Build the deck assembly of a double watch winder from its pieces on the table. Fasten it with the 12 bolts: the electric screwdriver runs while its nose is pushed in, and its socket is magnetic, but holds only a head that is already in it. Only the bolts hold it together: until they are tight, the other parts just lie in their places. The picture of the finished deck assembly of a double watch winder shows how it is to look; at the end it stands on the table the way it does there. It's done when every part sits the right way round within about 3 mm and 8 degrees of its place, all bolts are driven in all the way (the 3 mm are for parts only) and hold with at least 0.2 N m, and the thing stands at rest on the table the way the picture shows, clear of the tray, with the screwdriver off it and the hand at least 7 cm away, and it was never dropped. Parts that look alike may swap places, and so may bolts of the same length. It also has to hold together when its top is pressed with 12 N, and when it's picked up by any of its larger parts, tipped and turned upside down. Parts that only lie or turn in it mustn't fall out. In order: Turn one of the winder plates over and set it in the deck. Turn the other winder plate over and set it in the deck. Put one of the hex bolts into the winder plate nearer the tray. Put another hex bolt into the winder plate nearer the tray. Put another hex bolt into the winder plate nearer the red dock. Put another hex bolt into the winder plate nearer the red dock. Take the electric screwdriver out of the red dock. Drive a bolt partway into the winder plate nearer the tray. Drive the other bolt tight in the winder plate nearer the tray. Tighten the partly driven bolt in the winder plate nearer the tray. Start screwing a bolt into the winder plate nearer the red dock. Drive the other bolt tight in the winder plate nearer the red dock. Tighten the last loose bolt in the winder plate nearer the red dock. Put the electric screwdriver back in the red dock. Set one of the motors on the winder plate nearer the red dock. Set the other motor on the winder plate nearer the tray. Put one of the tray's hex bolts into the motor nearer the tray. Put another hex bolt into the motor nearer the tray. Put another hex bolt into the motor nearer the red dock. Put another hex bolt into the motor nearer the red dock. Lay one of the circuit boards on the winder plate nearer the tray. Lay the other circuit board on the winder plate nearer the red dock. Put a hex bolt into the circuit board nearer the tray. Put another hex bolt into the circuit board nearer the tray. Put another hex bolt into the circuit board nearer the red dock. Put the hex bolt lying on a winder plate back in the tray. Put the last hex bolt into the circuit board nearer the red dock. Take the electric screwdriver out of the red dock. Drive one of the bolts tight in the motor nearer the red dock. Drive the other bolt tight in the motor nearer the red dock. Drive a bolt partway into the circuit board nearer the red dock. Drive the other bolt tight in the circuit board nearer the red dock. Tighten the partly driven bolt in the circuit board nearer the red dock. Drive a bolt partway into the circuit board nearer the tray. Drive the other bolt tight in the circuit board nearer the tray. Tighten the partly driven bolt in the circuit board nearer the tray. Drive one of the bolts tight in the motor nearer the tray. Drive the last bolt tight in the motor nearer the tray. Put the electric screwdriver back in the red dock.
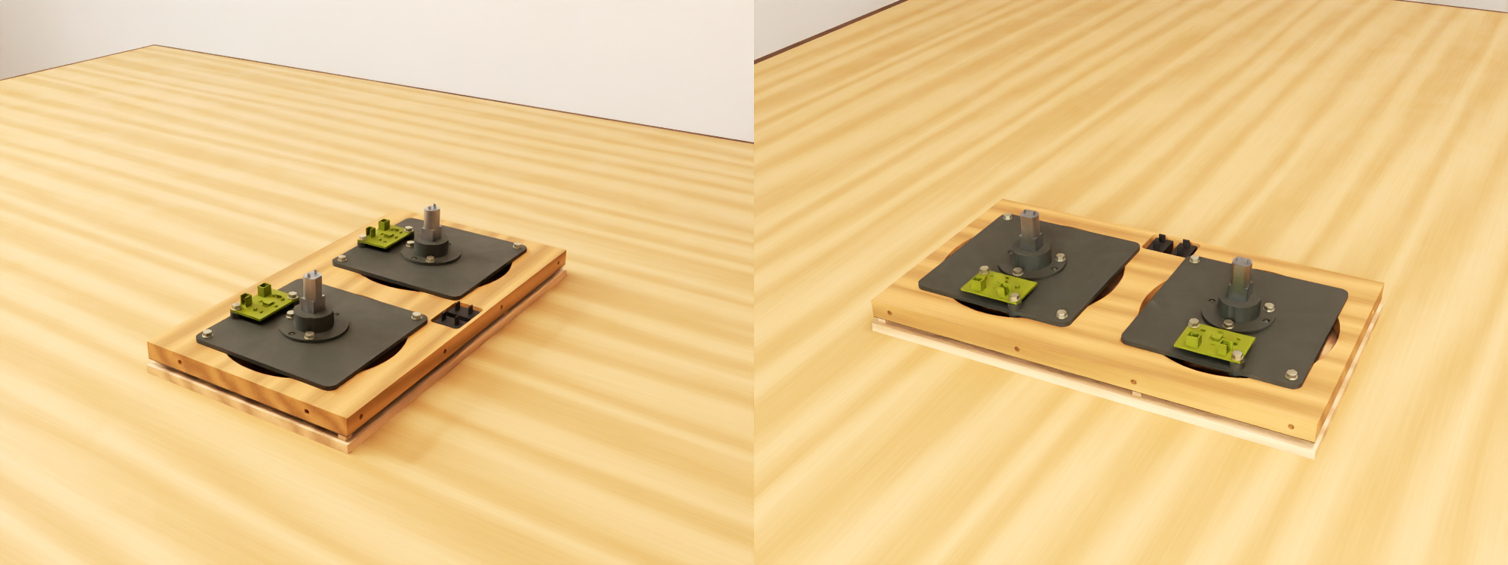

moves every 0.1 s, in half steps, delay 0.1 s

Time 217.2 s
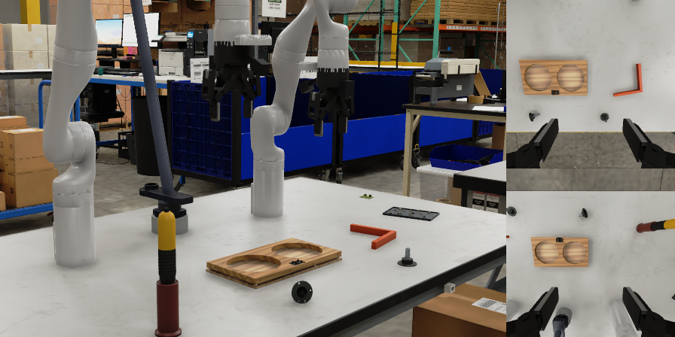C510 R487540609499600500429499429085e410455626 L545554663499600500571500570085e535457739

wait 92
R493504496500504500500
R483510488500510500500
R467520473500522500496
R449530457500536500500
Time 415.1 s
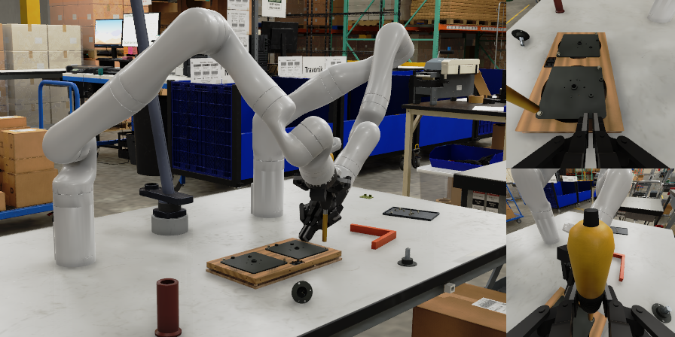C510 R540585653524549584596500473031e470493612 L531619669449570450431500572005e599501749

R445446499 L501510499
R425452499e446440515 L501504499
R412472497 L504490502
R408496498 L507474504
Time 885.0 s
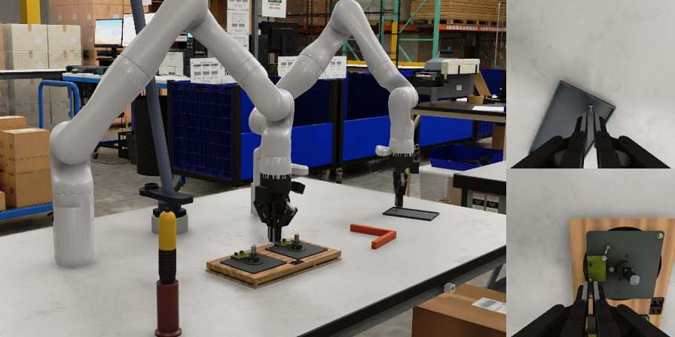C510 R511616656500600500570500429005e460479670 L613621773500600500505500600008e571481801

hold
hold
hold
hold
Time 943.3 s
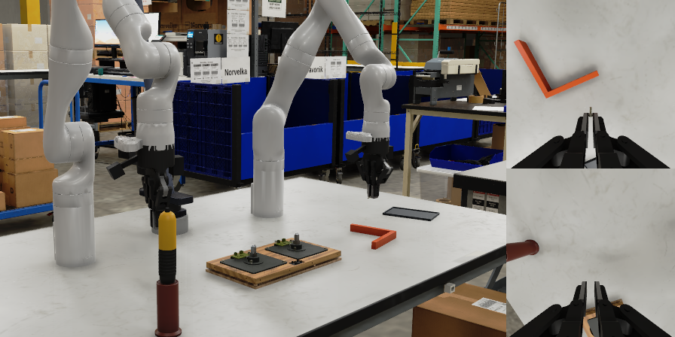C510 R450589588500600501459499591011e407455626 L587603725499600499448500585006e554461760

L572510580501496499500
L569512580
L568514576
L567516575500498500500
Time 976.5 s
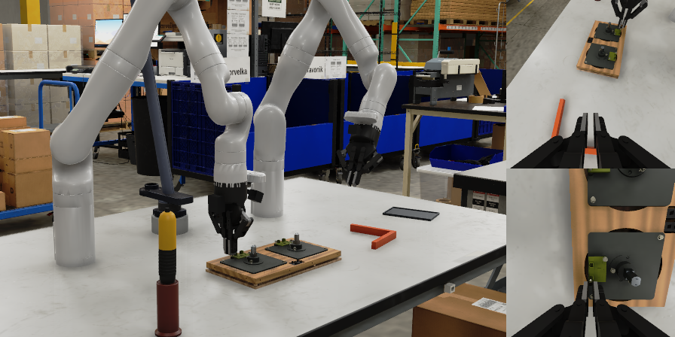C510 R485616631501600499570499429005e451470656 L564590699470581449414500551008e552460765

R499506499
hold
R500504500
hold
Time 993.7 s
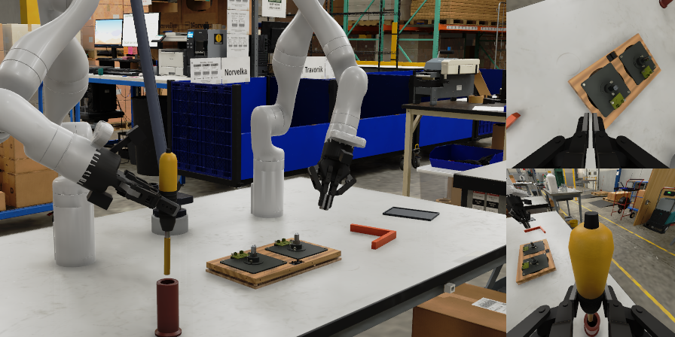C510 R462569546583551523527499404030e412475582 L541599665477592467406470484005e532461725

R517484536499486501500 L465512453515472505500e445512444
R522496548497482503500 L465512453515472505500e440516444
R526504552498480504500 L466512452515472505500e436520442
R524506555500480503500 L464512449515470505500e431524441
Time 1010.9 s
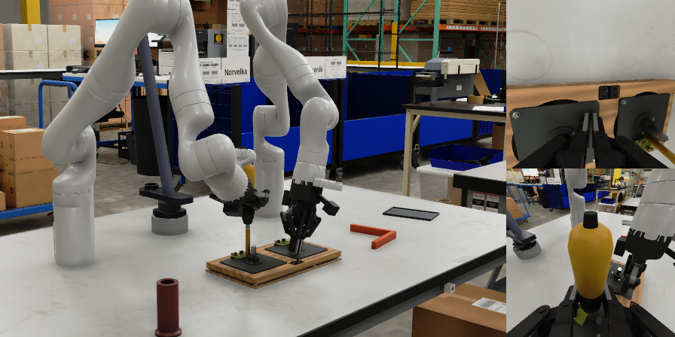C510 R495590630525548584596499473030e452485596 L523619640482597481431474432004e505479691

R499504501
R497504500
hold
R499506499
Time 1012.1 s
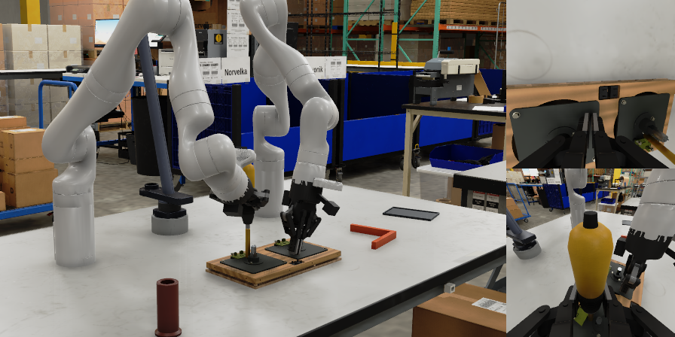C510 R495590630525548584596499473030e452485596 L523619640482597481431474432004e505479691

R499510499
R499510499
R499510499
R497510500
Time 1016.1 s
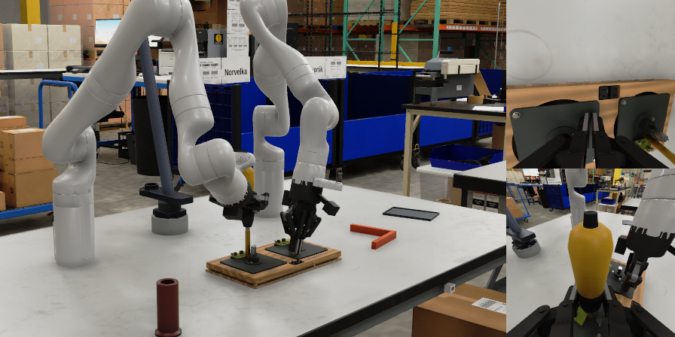C510 R495592630525547585596498473030e452486595 L523619640482597481431474432004e505479691

hold
hold
hold
hold
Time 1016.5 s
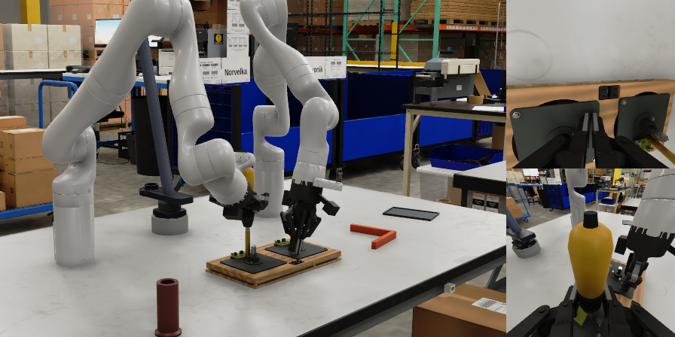C510 R495592630525547585596498473030e452486594 L523619640482597481431474432004e505479691

hold
hold
hold
hold
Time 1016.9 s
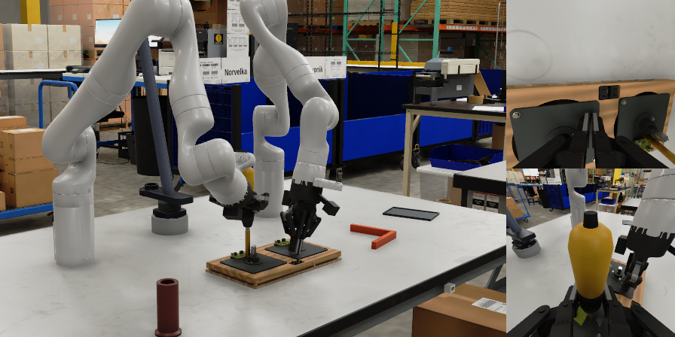C510 R495592630525547585596498473030e452486594 L523619640482597481431474432004e505479691

hold
hold
hold
hold
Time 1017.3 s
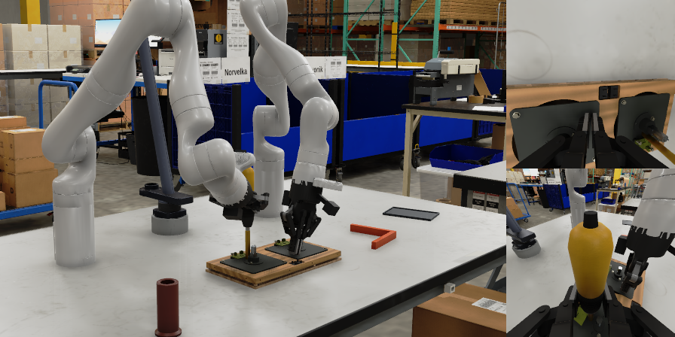C510 R495592630525547585596498473030e452486594 L523619640482597481431474432004e505479691

hold
hold
hold
hold
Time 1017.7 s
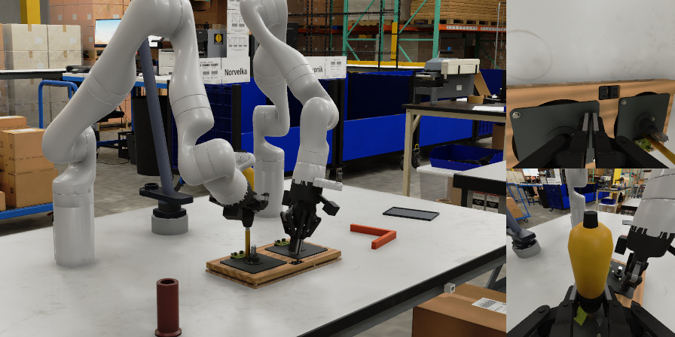C510 R495592630525547585596498473030e452486594 L523619640482597481431474432004e505479691

hold
hold
hold
hold
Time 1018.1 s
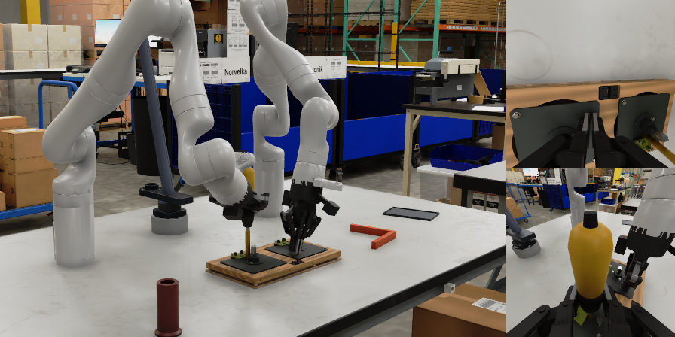C510 R495592630525547585596498473030e452486594 L523619640482597481431474432004e505479691

hold
hold
hold
hold
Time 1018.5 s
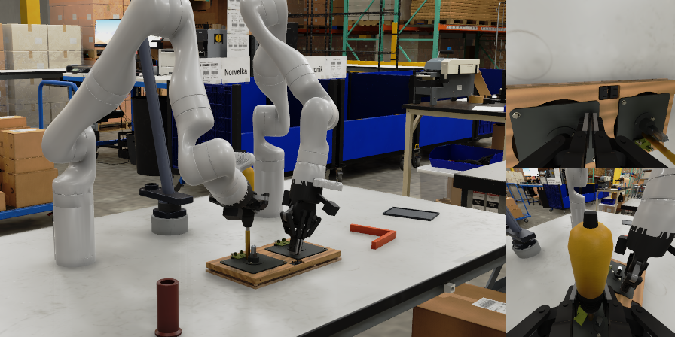C510 R495592630525547585596498473030e452486594 L523619640482597481431474432004e505479691

hold
hold
hold
hold
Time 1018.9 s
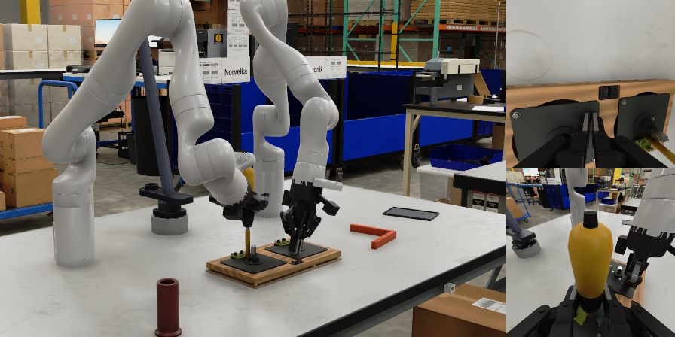C510 R495592630525547585596498473030e452486594 L523619640482597481431474432004e505479691

hold
hold
hold
hold
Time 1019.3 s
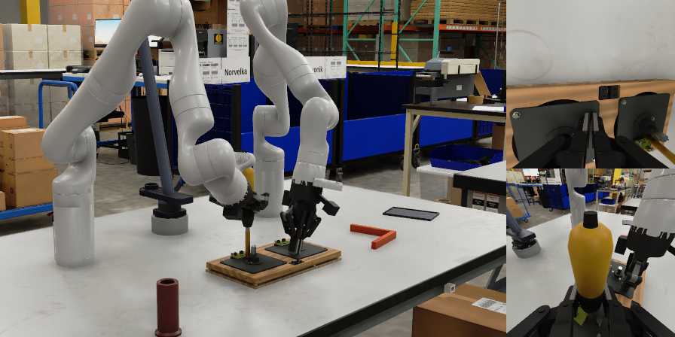C510 R495592630525547585596498473030e452486594 L523619640482597481431474432004e505479691

hold
R499508499
R499504499
R499494499
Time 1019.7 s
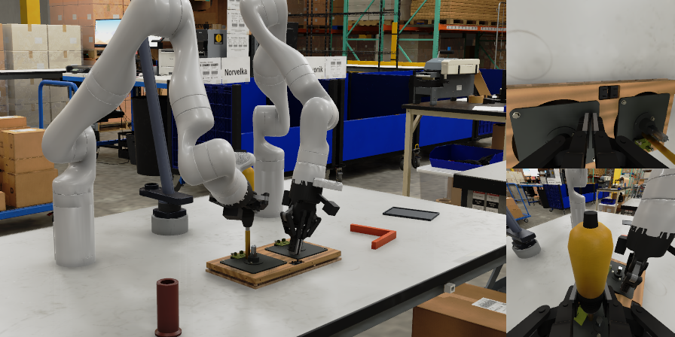C510 R495592630525547585596499473030e452486595 L523619640482597481431474432004e505479691

R497484500
R497472500
R494452500
R490448504
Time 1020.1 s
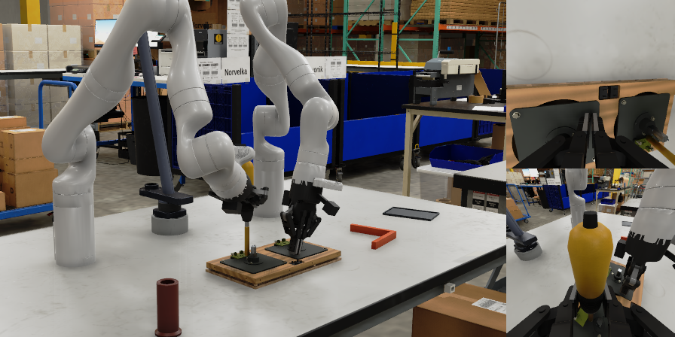C510 R494586630525548584596499472030e449482597 L523619640482597481431474432004e505479691

R477452510
R468472513
R467498512
R473518509
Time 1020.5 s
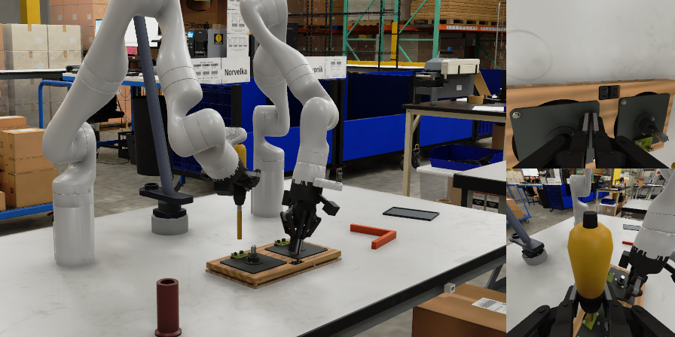C510 R488580633525548584596499472030e444476601 L523619640482597481431474432004e505479691

R486522505
R496520501
R497512500
R499506499
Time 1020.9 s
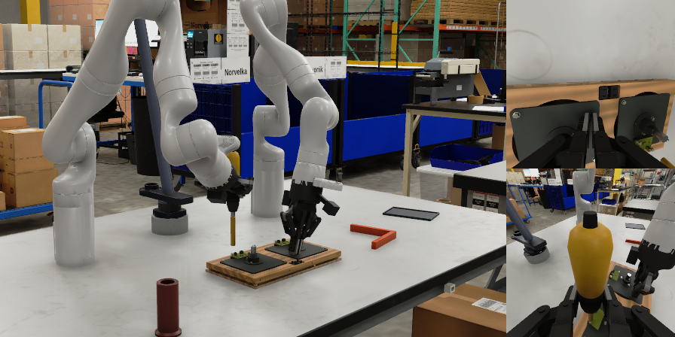C510 R486585633524548585596499473030e445478598 L523619640482597481431474432004e505479691

hold
hold
R500498500
hold
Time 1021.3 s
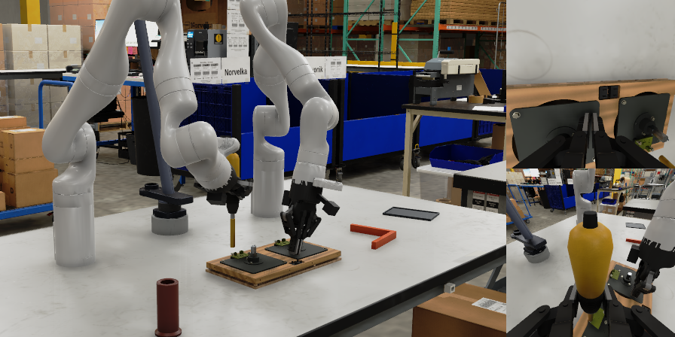C510 R486585633524548584596499473030e445479598 L523619640482597481431474432004e505479691

hold
hold
hold
hold
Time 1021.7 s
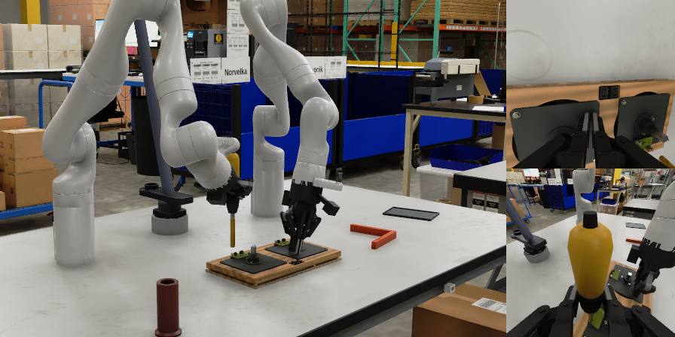C510 R486585633524548584596499473030e445478598 L523619640482597481431474432004e505479691

hold
hold
hold
hold
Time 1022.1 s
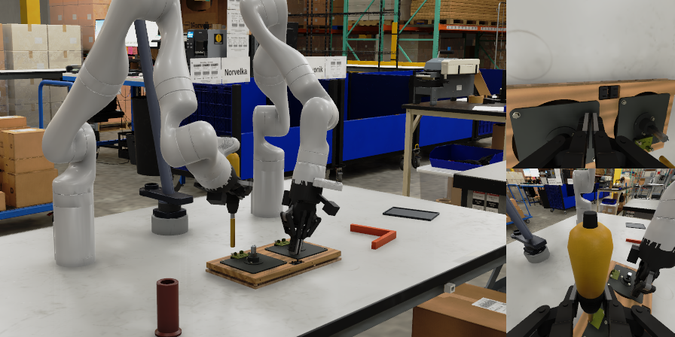C510 R486585633524548584596499473030e445478598 L523619640482597481431474432004e505479691

hold
hold
hold
hold
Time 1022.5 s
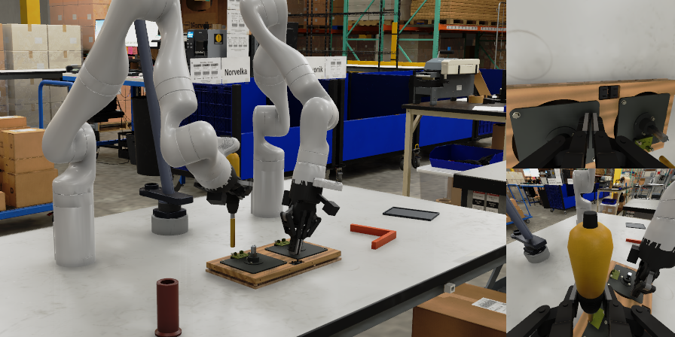C510 R486585633524548584596499473030e445478598 L523619640482597481431474432004e505479691

hold
hold
hold
hold
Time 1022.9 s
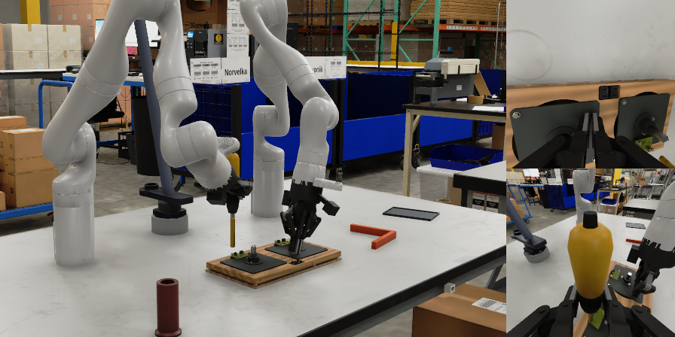C510 R486585633524548584596499473030e445478598 L523619640482597481431474432004e505479691

hold
hold
hold
hold
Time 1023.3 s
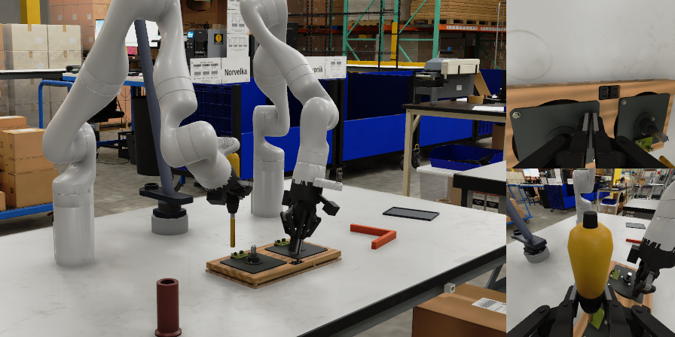C510 R486585633524548584596499473030e445478598 L523619640482597481431474432004e505479691

hold
hold
hold
hold
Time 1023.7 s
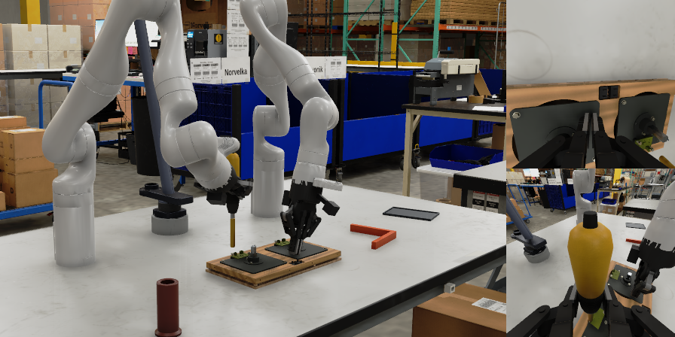C510 R486585633524548584596499473030e445478598 L523619640482597481431474432004e505479691

hold
hold
hold
hold
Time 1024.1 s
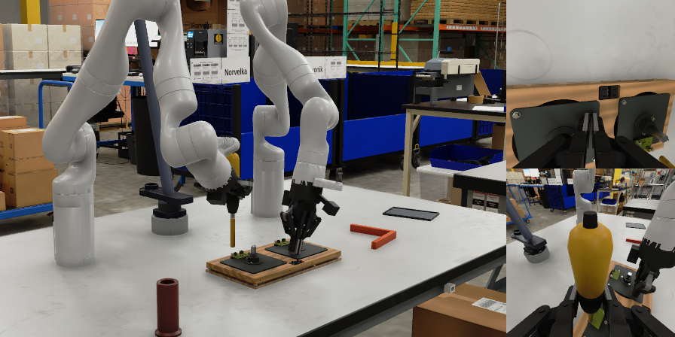C510 R486585633524548584596499473030e445478598 L523619640482597481431474432004e505479691

hold
hold
hold
hold
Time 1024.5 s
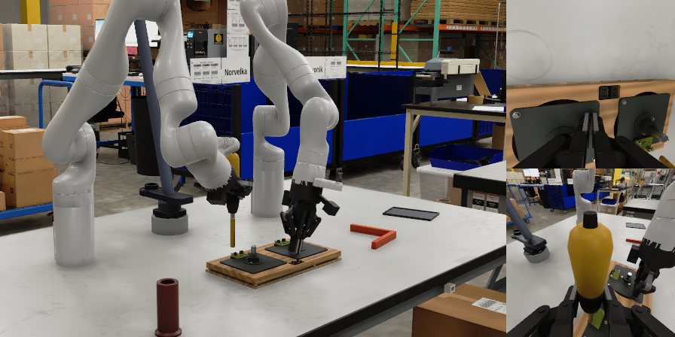C510 R486585633524548584596499473030e445478598 L523619640482597481431474432004e505479691

hold
R500500500
R500504500
R497510500
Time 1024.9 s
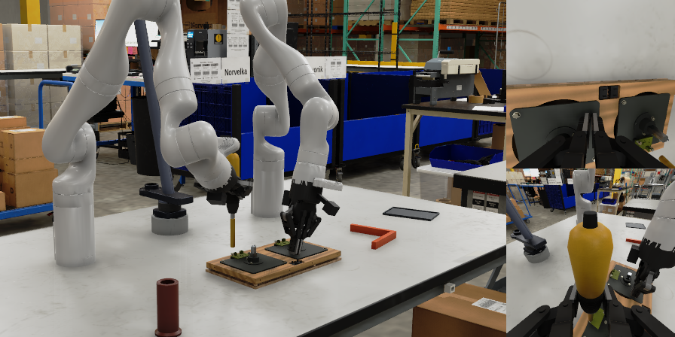C510 R486585633524548584596499473030e445479598 L523619640482597481431474432004e505479691

R497512500
R500510500
R500508500
R500508500
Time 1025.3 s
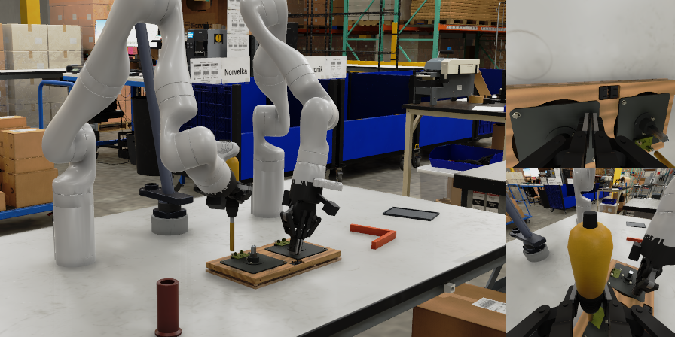C510 R486588633524548584596499473030e447480597 L523619640482597481431474432004e505479691

R499506499
R500504497
R499504499
R499504499
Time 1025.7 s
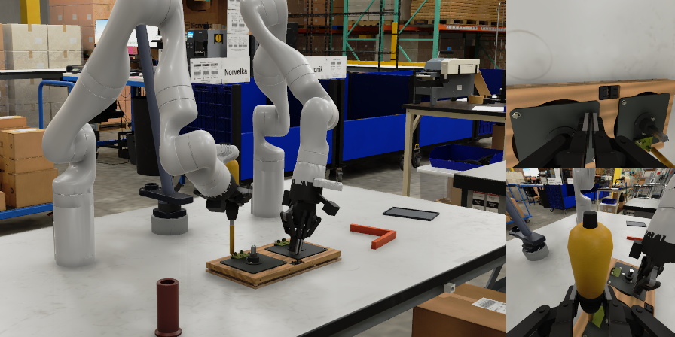C510 R486589633524547585596499473030e447481596 L523619640482597481431474432004e505479691

R499504499
R500506497
R500506500499500501500
hold
